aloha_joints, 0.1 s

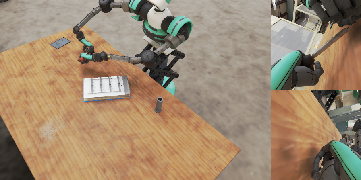R joints 83 65 -90 75 137 -76 -150, 517 -303 6, 39 39 -83, -70 72 1, 0, tips 18 41 106, 19 51 107, 7 43 69, -10 41 61, -21 40 56. L joints 75 -2 -85 59 6 -17 29, 645 -226 32, 65 -22 -73, -23 86 -46, 0, tips 35 -64 103, 20 -38 68, 6 -36 68, -9 -32 63, -22 -31 61. Torso joints 180. Base. Camera 1183 938 1115, -48 -48 -74, -75 66 6
[1.304, -0.028, -1.489, 1.029, 0.107, -0.296, 0.511, 0.00, 0.035, -0.064, 0.103, 0.020, -0.038, 0.068, 0.006, -0.036, 0.068, -0.009, -0.032, 0.063, -0.022, -0.031, 0.061, 1.445, 1.134, -1.570, 1.309, 2.396, -1.321, -2.623, 0.00, 0.018, 0.041, 0.106, 0.019, 0.051, 0.107, 0.007, 0.043, 0.069, -0.010, 0.041, 0.061, -0.021, 0.040, 0.056, 0.180, 0.000, 0.000, 0.000]

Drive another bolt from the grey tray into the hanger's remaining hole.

[1.310, -0.025, -1.494, 1.034, 0.118, -0.300, 0.510, 0.00, 0.035, -0.065, 0.102, 0.021, -0.045, 0.056, 0.006, -0.046, 0.060, -0.011, -0.042, 0.054, -0.022, -0.039, 0.048, 1.445, 1.135, -1.570, 1.311, 2.396, -1.321, -2.623, 0.00, 0.018, 0.042, 0.105, 0.019, 0.049, 0.106, 0.006, 0.044, 0.070, -0.010, 0.041, 0.063, -0.021, 0.040, 0.057, 0.180, 0.000, 0.000, 0.000]
